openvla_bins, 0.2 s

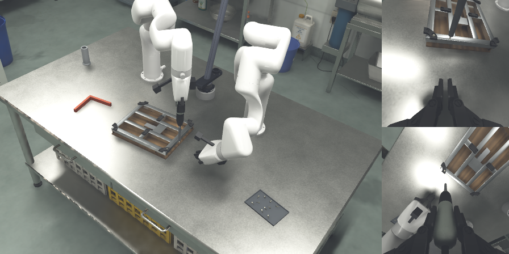R -41 -89 1542, -4 75 66, -13 -66 74, 31. L 40 117 1633, -58 16 80, 54 -67 52, 8. Camera 1989, 3 -75 -66

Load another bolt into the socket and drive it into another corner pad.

102 134 126 128 126 125 0 130 138 114 148 117 80 26
